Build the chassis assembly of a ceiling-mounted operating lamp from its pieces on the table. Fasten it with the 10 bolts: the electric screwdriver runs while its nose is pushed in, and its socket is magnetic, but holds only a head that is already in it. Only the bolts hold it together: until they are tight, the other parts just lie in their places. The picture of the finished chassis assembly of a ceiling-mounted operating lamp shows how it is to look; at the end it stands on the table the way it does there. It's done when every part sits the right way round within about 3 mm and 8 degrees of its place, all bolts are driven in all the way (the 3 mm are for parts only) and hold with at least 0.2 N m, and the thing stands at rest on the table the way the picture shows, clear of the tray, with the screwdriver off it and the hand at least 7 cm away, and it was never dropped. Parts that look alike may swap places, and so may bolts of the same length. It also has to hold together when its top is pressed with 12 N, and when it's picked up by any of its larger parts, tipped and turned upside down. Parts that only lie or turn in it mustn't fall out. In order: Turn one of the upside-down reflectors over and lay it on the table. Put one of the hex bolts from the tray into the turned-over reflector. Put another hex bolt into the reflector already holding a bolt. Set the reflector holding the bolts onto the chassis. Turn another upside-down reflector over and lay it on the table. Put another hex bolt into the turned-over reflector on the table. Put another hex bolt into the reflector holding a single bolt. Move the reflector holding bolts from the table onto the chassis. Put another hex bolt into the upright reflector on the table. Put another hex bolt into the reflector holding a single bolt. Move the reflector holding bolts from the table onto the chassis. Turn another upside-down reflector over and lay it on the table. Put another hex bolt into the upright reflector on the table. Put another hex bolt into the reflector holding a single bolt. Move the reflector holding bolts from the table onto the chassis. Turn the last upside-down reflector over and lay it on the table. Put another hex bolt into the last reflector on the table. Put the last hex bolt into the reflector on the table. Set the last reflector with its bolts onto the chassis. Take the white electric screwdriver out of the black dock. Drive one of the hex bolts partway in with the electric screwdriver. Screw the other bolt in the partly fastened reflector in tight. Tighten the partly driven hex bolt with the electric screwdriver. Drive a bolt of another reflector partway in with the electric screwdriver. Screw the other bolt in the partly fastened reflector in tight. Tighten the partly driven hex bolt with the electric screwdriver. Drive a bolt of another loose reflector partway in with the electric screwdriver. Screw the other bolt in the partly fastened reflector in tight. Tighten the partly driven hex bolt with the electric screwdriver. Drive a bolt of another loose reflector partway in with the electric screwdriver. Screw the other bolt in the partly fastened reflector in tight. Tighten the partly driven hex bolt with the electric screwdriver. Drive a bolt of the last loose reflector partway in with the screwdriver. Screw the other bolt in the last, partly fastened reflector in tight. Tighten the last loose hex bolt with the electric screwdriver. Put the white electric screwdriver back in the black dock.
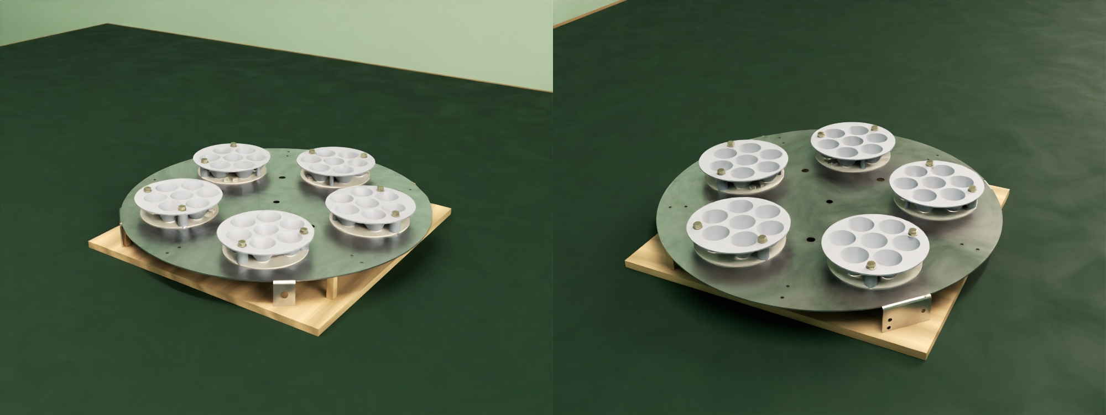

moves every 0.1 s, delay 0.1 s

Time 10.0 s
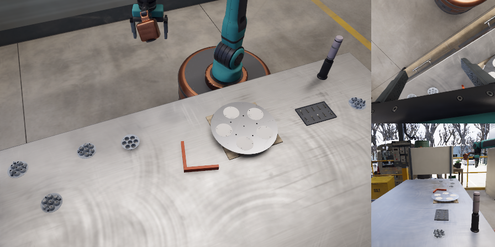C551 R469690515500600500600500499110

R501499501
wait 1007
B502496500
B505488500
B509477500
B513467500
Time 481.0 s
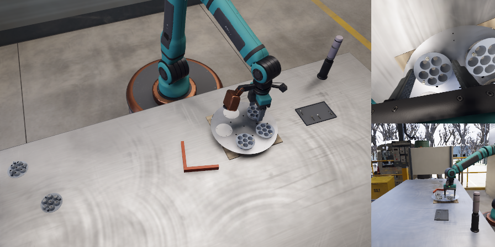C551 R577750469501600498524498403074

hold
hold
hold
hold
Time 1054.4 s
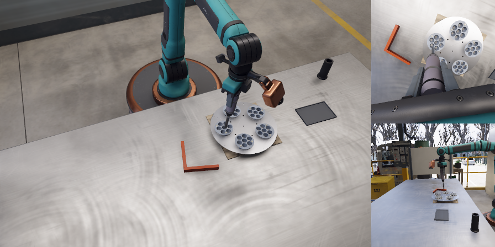C551 R544702441500600501560500580033

R498507503496501496500
R499506501
R499502501499500499500
R499500501
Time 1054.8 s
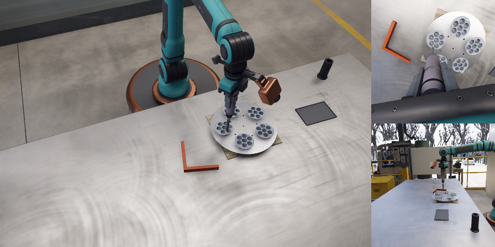C551 R544705441503600497560500580033

hold
hold
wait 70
R499499501
R498501502
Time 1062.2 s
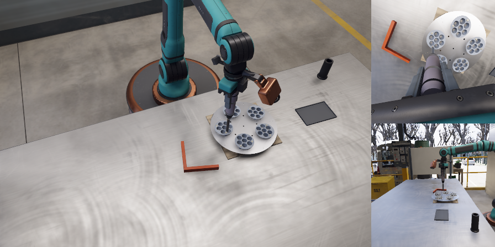C551 R544706441503600497560500580033

R497503502
R497502503
R497501502
R498501501
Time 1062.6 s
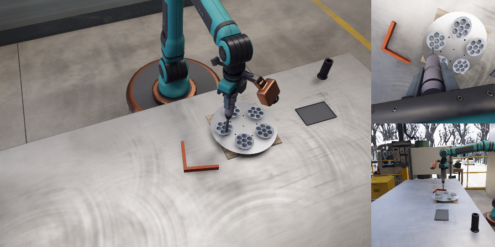C551 R543707441503600497560500580033

R499501501
R500501501
R500500501
R499500501
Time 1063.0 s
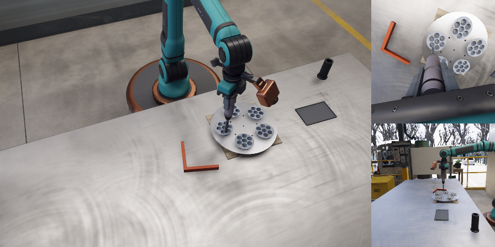C551 R543708441503600497560500580033

R499500501
R499501501
R499502501
hold
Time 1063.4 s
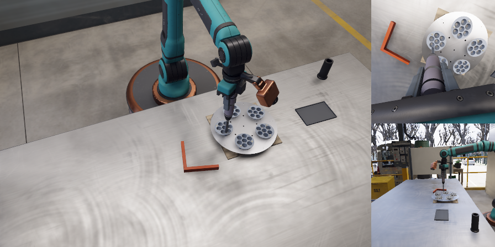C551 R543709441504600497560500580033

hold
R499502501
hold
hold
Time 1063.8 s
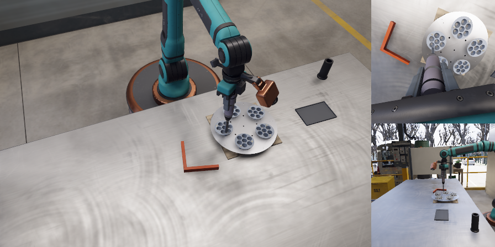C551 R543709441504600497560500580033

R500502501
hold
hold
R499502501
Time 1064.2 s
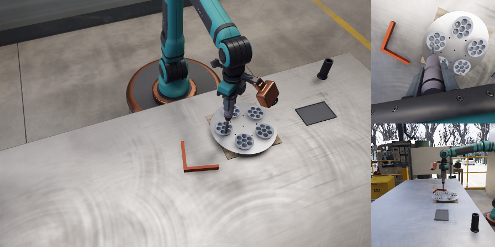C551 R543709441503600497560501580033

hold
R499503501
hold
hold
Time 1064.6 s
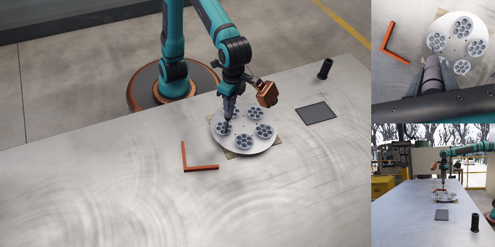C551 R543710441504600497560501580033

hold
hold
R500502501
hold
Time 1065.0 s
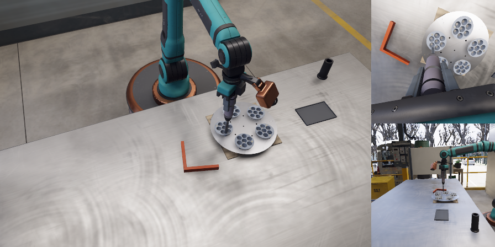C551 R543710441503600497560500580033

R499502501
R499502501
hold
hold
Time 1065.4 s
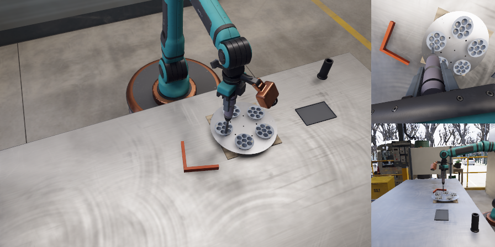C551 R543710441504600497560500580033

hold
hold
R499502501
hold
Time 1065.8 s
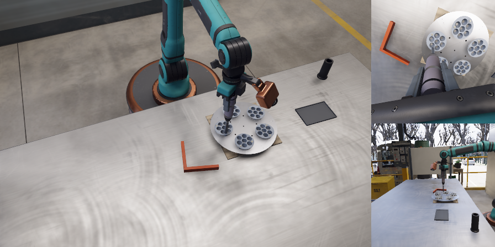C551 R543710441504600497560500580033

hold
hold
R500502501
hold
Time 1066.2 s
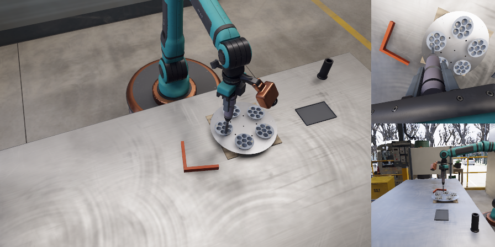C551 R543710441504600497560500580033

R499503502
hold
hold
R499502501
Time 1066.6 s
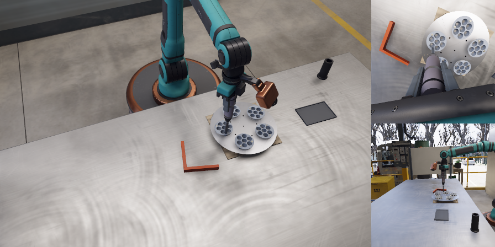C551 R543710442504600496560501580033

hold
hold
hold
hold
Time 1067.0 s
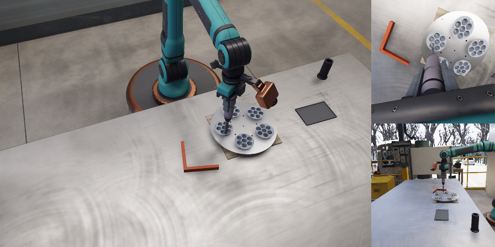C551 R543711441504600497560500580033

hold
hold
hold
hold
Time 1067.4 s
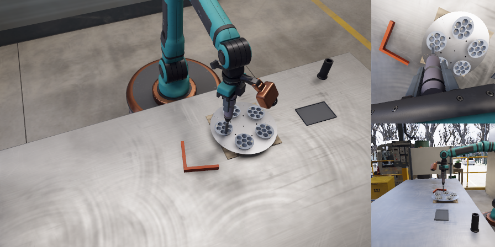C551 R543711441504600497560500580033

hold
hold
hold
hold
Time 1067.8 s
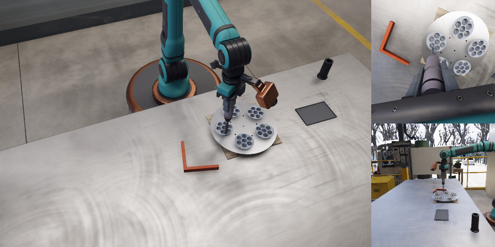C551 R543711441504600497560500580033

hold
hold
hold
hold
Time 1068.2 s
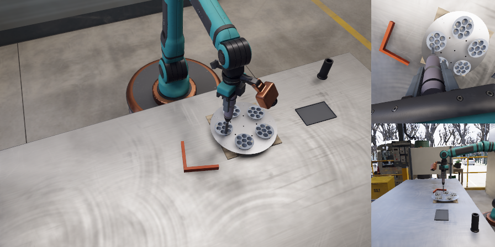C551 R543711441504600497560500580033

hold
hold
hold
hold
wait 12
